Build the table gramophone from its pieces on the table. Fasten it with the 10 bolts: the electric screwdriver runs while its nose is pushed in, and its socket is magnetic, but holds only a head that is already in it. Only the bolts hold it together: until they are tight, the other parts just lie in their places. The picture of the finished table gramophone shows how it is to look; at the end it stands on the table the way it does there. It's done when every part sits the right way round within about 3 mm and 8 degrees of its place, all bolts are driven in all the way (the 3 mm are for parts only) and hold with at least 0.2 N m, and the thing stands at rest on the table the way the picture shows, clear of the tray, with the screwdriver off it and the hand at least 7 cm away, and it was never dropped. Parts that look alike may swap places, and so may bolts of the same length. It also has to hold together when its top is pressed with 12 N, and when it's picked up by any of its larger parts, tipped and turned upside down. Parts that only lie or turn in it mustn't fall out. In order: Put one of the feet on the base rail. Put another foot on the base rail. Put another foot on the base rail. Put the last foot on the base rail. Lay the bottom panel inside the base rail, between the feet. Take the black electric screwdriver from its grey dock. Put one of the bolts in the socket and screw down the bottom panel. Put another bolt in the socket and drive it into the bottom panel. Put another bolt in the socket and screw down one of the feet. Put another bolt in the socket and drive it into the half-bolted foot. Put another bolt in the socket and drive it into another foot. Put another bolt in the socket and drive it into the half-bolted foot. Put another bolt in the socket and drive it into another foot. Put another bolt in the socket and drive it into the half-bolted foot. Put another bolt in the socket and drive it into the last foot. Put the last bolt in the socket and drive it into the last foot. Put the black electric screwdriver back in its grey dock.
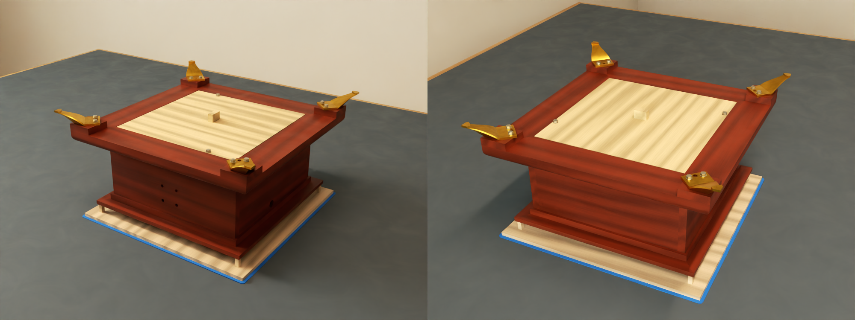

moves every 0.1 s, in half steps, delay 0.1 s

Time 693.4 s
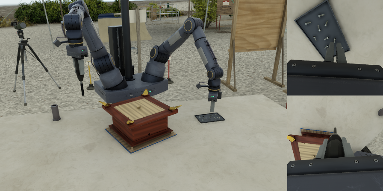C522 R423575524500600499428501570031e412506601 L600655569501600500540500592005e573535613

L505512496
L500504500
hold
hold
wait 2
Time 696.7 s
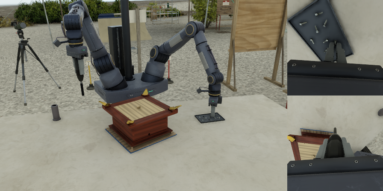C522 R423575524500600499428501570031e412506601 L599660569501600500536500593005e574539610

L496502502
hold
L499500502500500500497
hold
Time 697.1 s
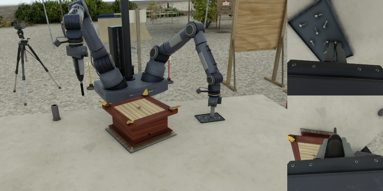C522 R423575524500600499428501570031e412506601 L599661569501600500536500593005e574539610

hold
hold
hold
L499500502500500500497
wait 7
R501498503
R505498503 L499498502
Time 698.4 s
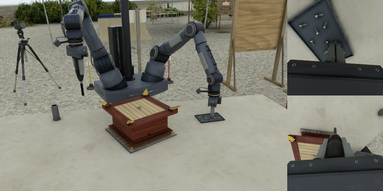C522 R423575524500600499428501570031e412506601 L599661569501600500536500593002e574539610

R509498505 L499494502
R526496508502500497500 L500486500497494505500
R544496511504500493500 L498480499494488510500
R565498516503500490500 L498478499494480519500
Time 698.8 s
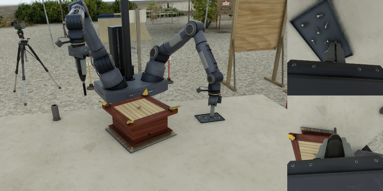C522 R428575525503600501428501570031e412506600 L599658569497600498532503595002e576538612

R580500520503500490500 L495478497492470526500
R587500522503500490500 L495480497493464533500
R591502522504500489500 L492482493493462537500
R592500520505500487500 L492482493495460541500
